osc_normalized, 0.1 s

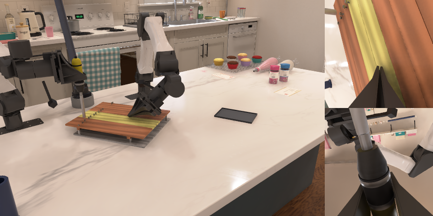R 273 -85 964, 30 95 2, -95 30 0, 32. L 353 45 814, -20 -76 -62, 16 60 -79, 2. Camera 1176 -420 1209, -75 55 -37, 60 80 -3

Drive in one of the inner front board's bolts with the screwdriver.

[-0.001, -0.003, -0.023, -0.002, 0.015, 0.056, 0.43, 0.000, 0.000, 0.000, 0.000, 0.000, 0.000, 0.96]
